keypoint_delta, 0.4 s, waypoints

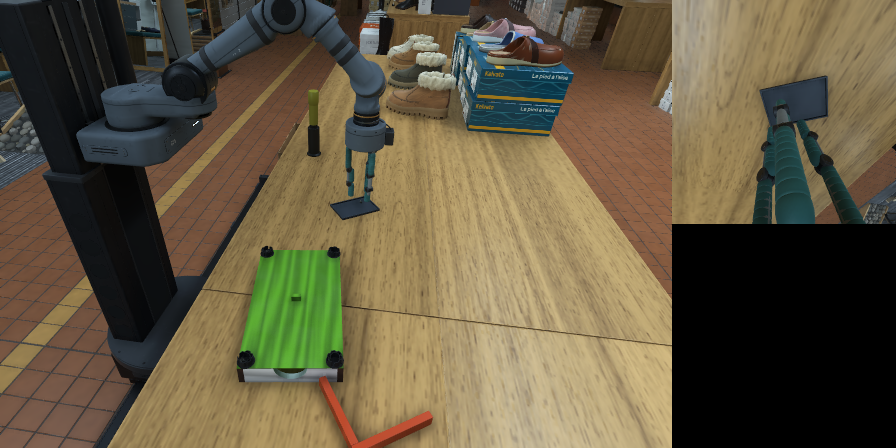R 81 568 982, 0 100 0, -54 0 -84, 42. Base. Camera 610, 1 57 82, 100 -2 0

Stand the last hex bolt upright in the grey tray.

R499505503515500487485500515 B500500500
